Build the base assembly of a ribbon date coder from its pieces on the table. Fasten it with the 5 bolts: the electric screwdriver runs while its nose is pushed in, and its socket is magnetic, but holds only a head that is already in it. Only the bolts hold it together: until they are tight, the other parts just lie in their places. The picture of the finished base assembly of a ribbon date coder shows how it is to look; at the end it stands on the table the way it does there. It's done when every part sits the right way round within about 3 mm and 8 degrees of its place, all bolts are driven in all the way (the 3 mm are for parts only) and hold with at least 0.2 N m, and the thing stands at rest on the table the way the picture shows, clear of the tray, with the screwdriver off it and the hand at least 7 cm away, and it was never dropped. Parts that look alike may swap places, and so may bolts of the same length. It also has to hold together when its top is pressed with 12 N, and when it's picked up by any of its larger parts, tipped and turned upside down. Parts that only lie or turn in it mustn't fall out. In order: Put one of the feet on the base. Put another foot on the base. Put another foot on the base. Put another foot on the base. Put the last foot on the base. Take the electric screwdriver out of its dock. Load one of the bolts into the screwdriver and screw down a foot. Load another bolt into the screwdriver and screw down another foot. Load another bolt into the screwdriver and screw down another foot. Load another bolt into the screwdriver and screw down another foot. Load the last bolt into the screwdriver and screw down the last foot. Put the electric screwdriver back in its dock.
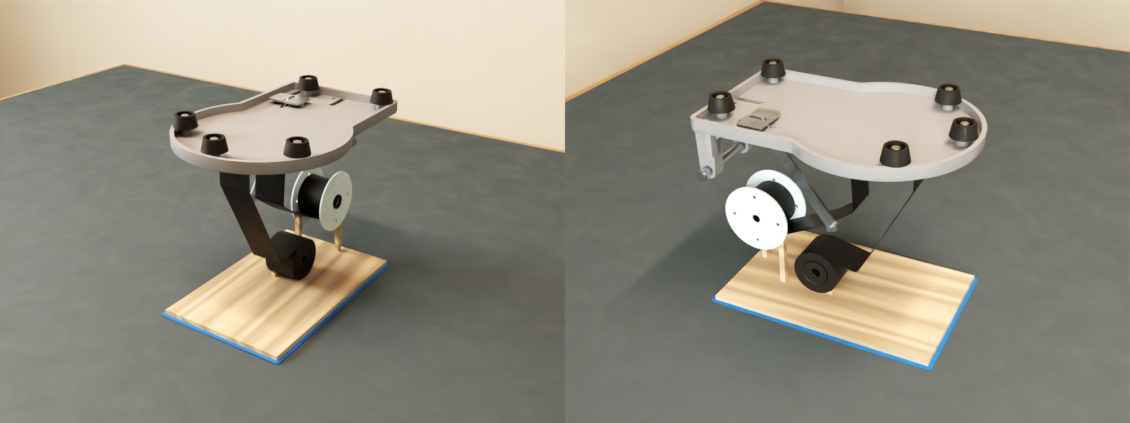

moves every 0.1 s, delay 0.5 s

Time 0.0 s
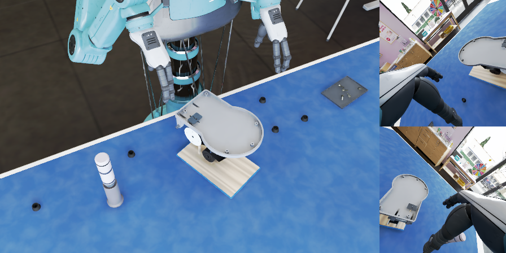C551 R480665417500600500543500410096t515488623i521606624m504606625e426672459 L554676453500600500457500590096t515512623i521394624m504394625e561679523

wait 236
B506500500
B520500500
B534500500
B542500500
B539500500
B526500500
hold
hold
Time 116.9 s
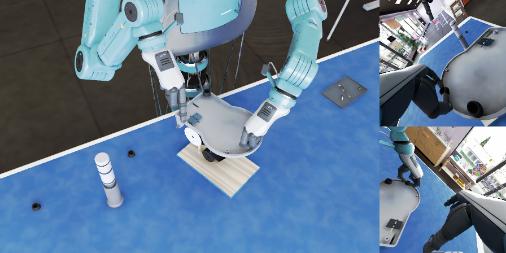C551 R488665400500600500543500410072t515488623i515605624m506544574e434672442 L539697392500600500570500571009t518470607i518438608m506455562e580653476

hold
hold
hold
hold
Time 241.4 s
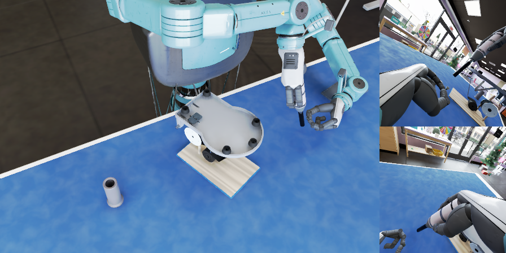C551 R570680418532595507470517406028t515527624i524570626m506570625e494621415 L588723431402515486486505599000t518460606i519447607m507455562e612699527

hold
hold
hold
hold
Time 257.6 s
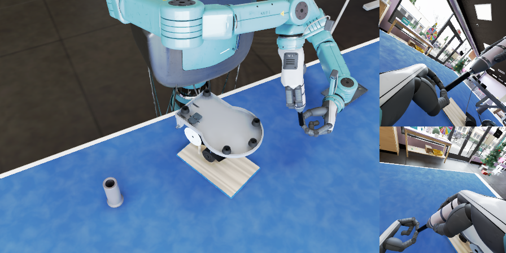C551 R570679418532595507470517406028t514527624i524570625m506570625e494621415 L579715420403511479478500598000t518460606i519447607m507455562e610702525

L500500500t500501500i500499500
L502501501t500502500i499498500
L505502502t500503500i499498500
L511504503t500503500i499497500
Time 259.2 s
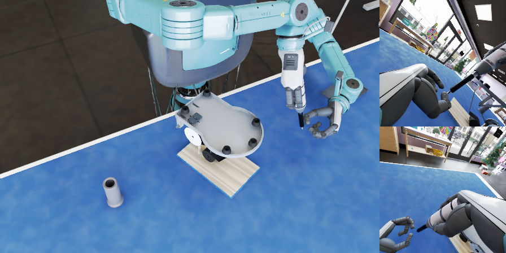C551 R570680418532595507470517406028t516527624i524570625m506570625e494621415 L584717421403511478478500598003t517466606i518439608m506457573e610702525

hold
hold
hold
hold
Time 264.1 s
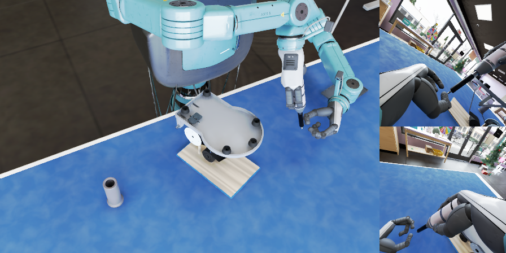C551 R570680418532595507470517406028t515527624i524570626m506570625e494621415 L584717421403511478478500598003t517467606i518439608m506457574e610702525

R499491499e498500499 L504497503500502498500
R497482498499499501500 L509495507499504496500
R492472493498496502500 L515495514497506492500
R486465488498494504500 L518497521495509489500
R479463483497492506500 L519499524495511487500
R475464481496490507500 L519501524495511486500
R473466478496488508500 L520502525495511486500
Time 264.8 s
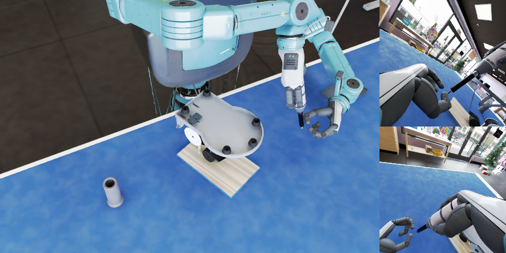C551 R570680418532595507470517406028t515527624i524570626m506570625e494621414 L584717422403511479479500598003t517467606i518439608m506457574e611702525

R471467475495488508500 L521503525495512486500
R470470474495488508500 L521503525495512486500
R470473475495487509500e469487497 L520503525495511486500
R472478477496488508500 L519504525495511487500
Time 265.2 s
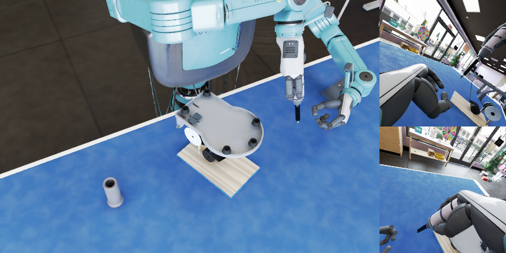C551 R564666413526596506477512404028t515527624i524570626m506570625e488615413 L592716430404525490492509599003t517467606i518439608m506457574e615698527

R475484480496490507500 L520505525495512487500
R482492485497493506500 L520504525495512486500e510485503
R489499490498495504500 L519504524495512486500
R495501495 L518504525495512486500
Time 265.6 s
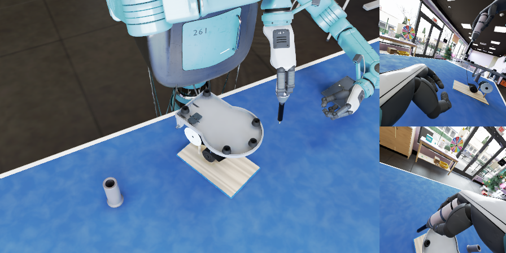C551 R551653403514599503493504400028t515527624i524570626m506570625e475609411 L601718441410544502510516598003t517467606i518439608m506457574e620693528

L518505525495511486500
L518505525495511486500
L518506525495511486500
L518506525495512486500
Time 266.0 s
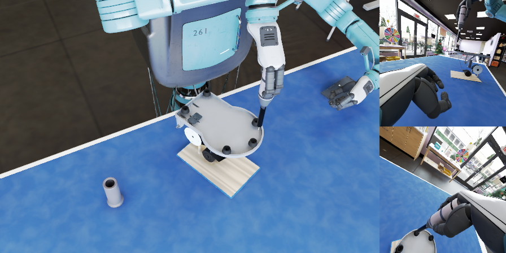C551 R540646395503600499508499400028t515527624i524570626m506570625e464606410 L610721452422562512530520593003t517467606i518439608m506457574e624687530

L518507526495512486500
L517507526495511486500
L517507526495511486500
L517507526495511486500
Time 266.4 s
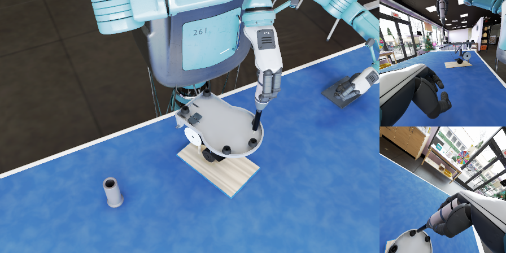C551 R539647393502600498510498401028t515527624i524570626m506570625e463607409 L618723462439577517549519585003t517467606i518439608m506457574e627682534

L517508526495511487500
L516509524496511488500e503483516
L514508521497509489500
L510507516497507492500
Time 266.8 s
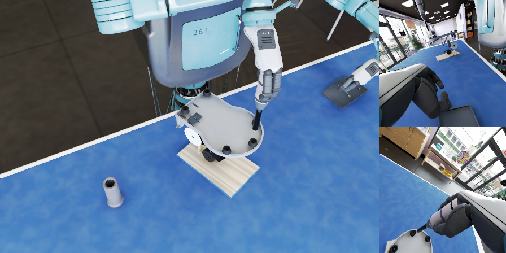C551 R539647393502600498510498401028t515527624i524570626m506570625e463607409 L627727473459589519566514574003t517467606i518439608m506457574e629678539

L507507511498504494500
L504505506499502497500
hold
L500500500
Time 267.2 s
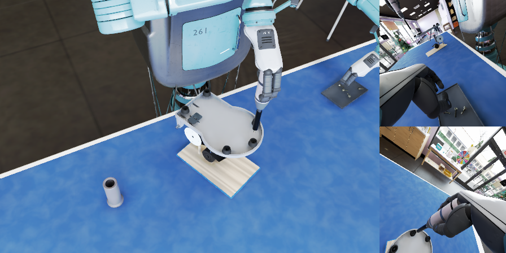C551 R539647394502600498510498401028t515527624i524570626m506570625e463607409 L635731484480597517578505562003t517467606i518439608m506457574e630671547

hold
hold
hold
hold
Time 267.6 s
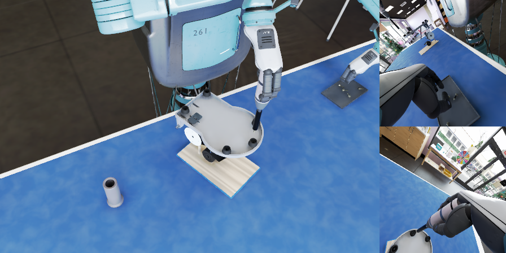C551 R539647394502600498510498401028t515527624i524570626m506570625e463607409 L639734489490598515583500556003t517467606i518439608m506457574e630668550

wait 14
R500502500
R501508500
R502513500
R502515499
R501513499m501493498
R500509500
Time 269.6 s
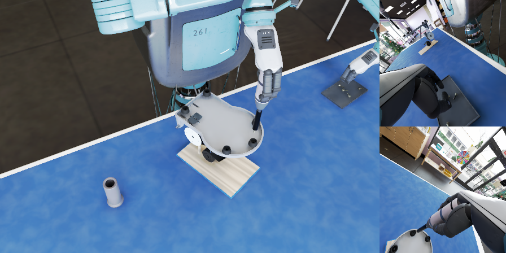C551 R539647394502600498510498401028t515527624i524570626m506570625e463607409 L639734489490598515583500556003t517467606i518439608m506457574e630668550

R500506500
R500504500e500499501
R500502500
hold
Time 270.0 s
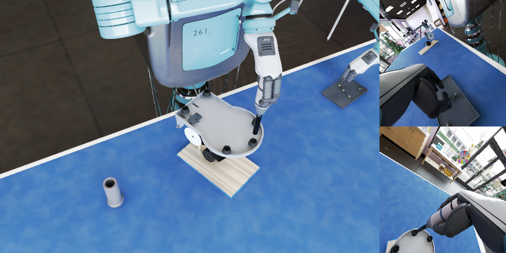C551 R540652393502600498510498401028t515527624i524570626m506570625e463609408 L639734489490598515583500556003t517467606i518439608m506457574e630668550

hold
Rm500492497
hold
hold
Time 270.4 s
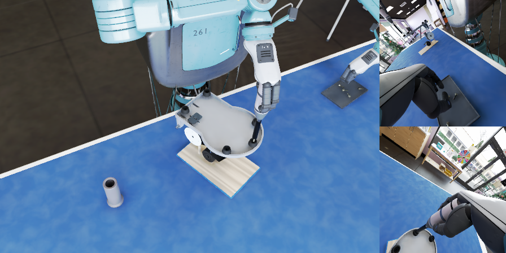C551 R540656393502600498510498401028t515527624i524570626m506570625e463611407 L639734489490598515583500556003t517467606i518439608m506457574e631668550

Rt502518495
hold
hold
hold
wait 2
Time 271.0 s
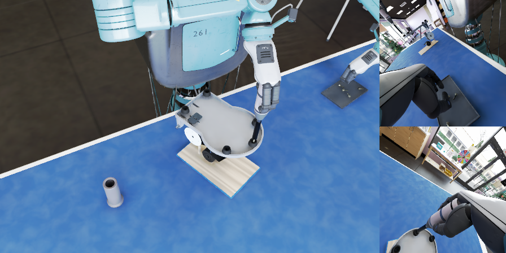C551 R540656393502600498510498401028t515527624i524570626m506570625e463610407 L639734489490598515583500556003t517467606i518439608m506457574e631668550

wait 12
Rt502518495
hold
hold
R499499501
hold
R499499500
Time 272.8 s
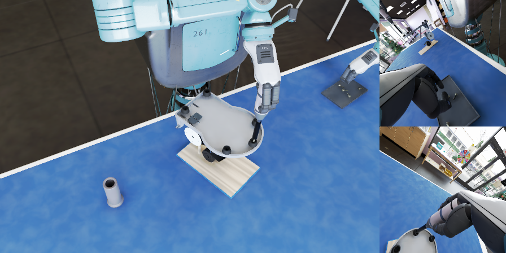C551 R540656393502600498510498401028t515527624i524570626m506570625e463610407 L639734489490598515583500556003t517467606i518439608m506457574e631668550

hold
hold
hold
hold
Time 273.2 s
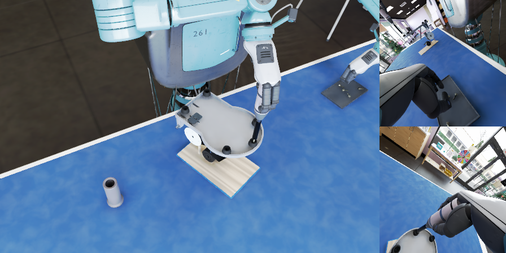C551 R540656393502600498510498401028t515527624i524570626m506570625e463610407 L639734489490598515583500556003t517467606i518439608m506457574e631668550

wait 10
R500500501
R500502501
R500504500
R500499500
hold
hold
hold
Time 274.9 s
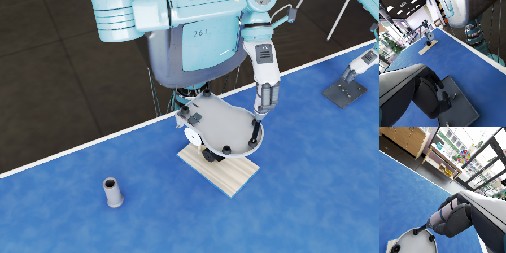C551 R539656393502600498510498401028t515527624i524570626m506570625e463610407 L639734489490598515583500556003t517467606i518439608m506457574e631668550

hold
hold
hold
hold
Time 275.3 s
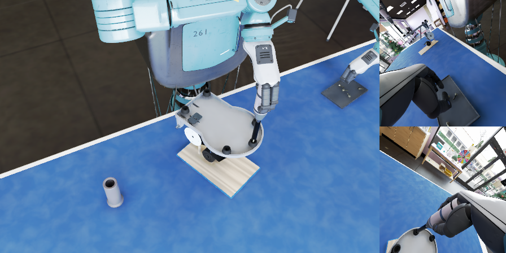C551 R539656393502600498510498401028t515527624i524570626m506570625e463611407 L639734489490598515583500556003t517467606i518439608m506457574e631668550

hold
hold
R500498500
hold
hold
R499498500t501518495
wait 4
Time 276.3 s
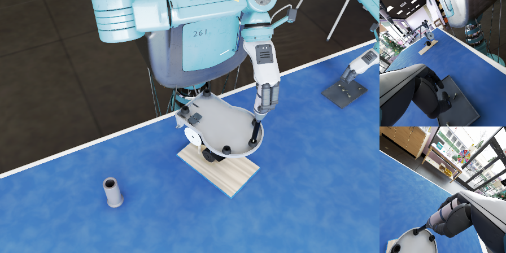C551 R539656393502600498510498401028t515527624i524570626m506570625e463611407 L639734489490598515583500556003t517467606i518439608m506457574e631668550

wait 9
R501500500
R501501500m500493498
R501502500
R500503501
R499504500
R499504500
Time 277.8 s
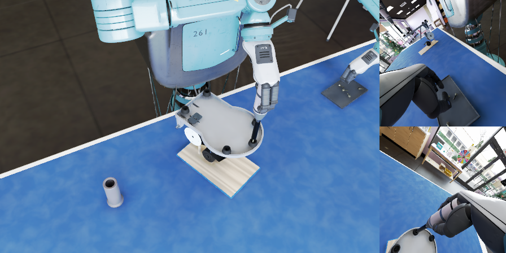C551 R539656393502600498510498401028t515527624i524570626m506570625e463611407 L639734489490598515583500556003t517467606i518439608m506457574e631668550

R500503500
R500502500
R500499500
hold
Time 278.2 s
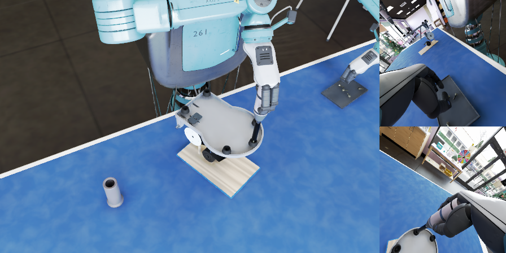C551 R540657393502600498510498401028t515527624i524570626m506570625e463611407 L639734489490598515583500556003t517467606i518439608m506457574e631668550

hold
hold
hold
hold
hold
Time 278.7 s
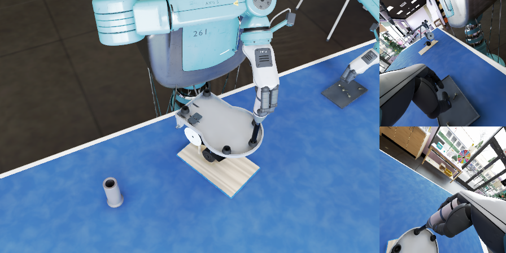C551 R539659393502600498510498401028t515527624i524570626m506570625e463612407 L639734489490598515583500556003t517467606i518439608m506457574e631668550

hold
R500498500
R499497500
hold
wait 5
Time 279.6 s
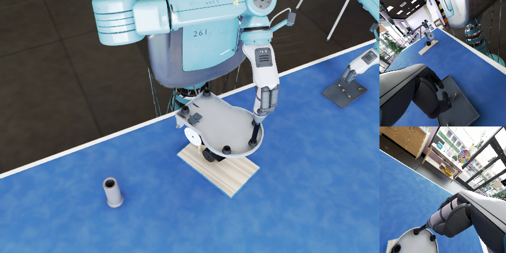C551 R539658393502600498510498401028t515527624i524570626m506570625e463612407 L639734489490598515583500556003t517467606i518439608m506457574e631668550

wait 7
R500500500
R501501500
R501503500
R500502500
R500499500
R500499500
hold
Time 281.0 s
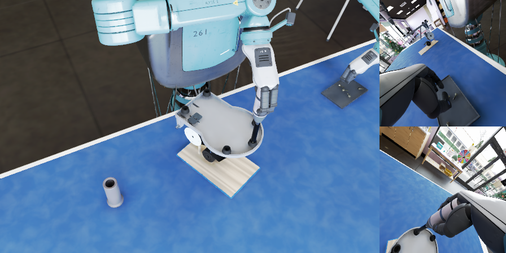C551 R539658393502600498510498401028t515527624i524570626m506570625e463612407 L639734489490598515583500556003t517467606i518439608m506457574e631668550

hold
hold
hold
hold
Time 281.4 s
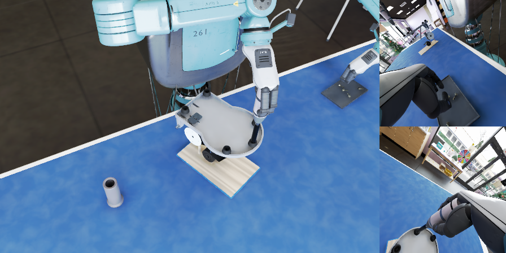C551 R539659393502600498510498401028t515527624i524570626m506570625e463612407 L639734489490598515583500556003t517467606i518439608m506457574e631668550

R500500501
R500503501
R500506501
R500508500
R500508500
Rm499492498
hold
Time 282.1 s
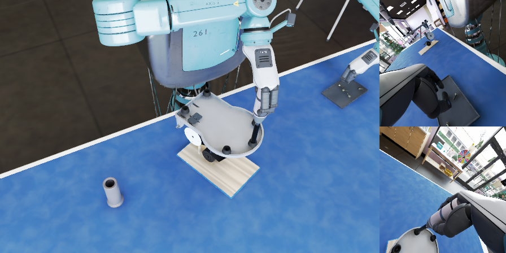C551 R539659393502600498510498401028t515527624i524570626m506570625e463612407 L639734489490598515583500556003t517467606i518439608m506457574e631668550

R499506499
Rm500493498
R500505500
hold
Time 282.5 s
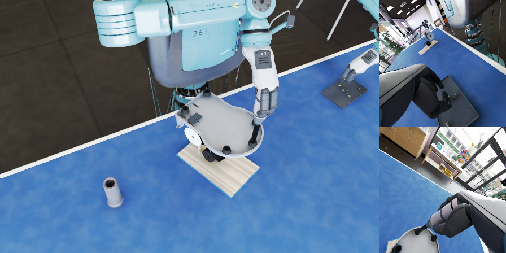C551 R539660393502600498510498401028t515527624i524570626m506570625e463613406 L639734489490598515583500556003t517467606i518439608m506457574e631668550

R500505500
hold
hold
R500505500
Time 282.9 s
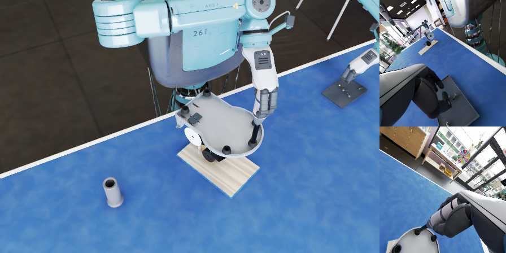C551 R539660393502600498510498401028t515527624i524570626m505569625e463613406 L639734489490598515583500556003t517467606i518439608m506457574e631668550

hold
hold
R499505500
hold
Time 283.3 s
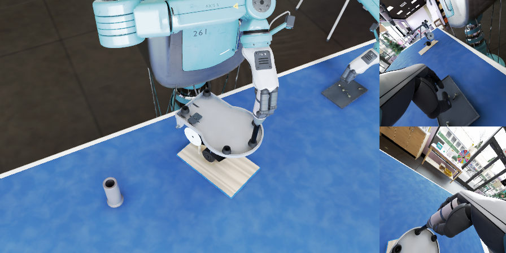C551 R539660393502600498510498401028t515527624i524570626m505570625e463613406 L639734489490598515583500556003t517467606i518439608m506457574e631668550

Rt502519494i499490497m500492497
R500507500t502522493i499488497m500491497
R500510500t502523493
R500512500
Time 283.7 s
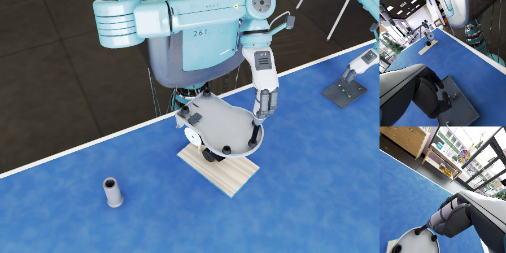C551 R540660393502600498510498401028t515527624i524570626m505570625e463613406 L639734489490598515583500556003t517467606i518439608m506457574e631668550

R500515500
Rm501490496
R499515499i498489497
hold
